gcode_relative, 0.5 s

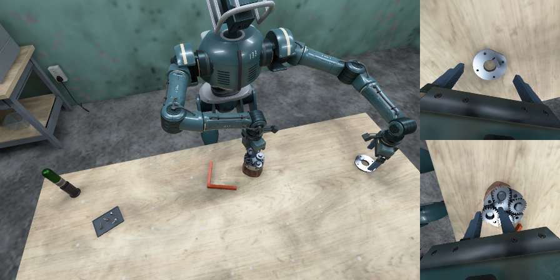R 385 -4 103, -1 0 -100, 97 23 -1, 36. L 517 514 60, 0 0 -100, -82 57 0, 110. Base. Camera 875 -250 907, -59 8 -80, 21 98 -5

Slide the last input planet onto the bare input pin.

T1 G91 G1 X0.3 Y-0.1 Z-12.2 A0.0 B0.0 C0.0 S0.0
